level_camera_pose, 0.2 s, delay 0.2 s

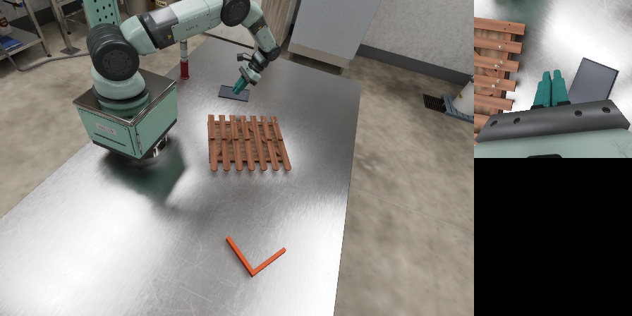R 80 687 996, -51 84 -17, -41 -7 91, 6. Camera 773, 9 75 65, 99 -12 0
R520672499449584483459493591006

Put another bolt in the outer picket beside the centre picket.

R517671492446574461437496578000
